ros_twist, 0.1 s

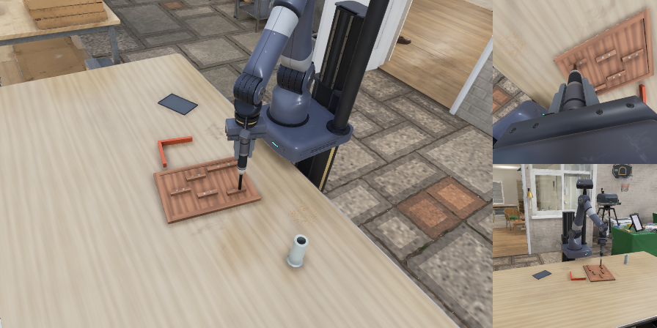R 371 166 940, 0 1 -100, 94 -34 0, 30. Base. Camera 844 817 1641, -44 -59 -68, -84 54 8

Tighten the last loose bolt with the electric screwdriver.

twist: {linear: {x: 0.002, y: 0.005, z: 0.004}, angular: {x: 0.00, y: 0.00, z: 0.00}}
gripper: {position: 0.001}
cmd_vel: {linear: {x: 0.000, y: 0.000}, angular: {z: 0.00}}
